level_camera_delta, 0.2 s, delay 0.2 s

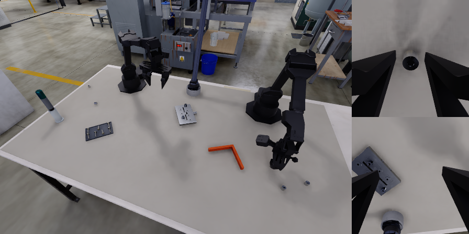R -108 480 708, -4 100 1, -92 -4 39, 66. L 438 717 394, 1 100 1, -57 1 -82, 30. Camera 738, -1 71 71, 100 2 0

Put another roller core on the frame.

R500500500500500500500 L500502500500500500500
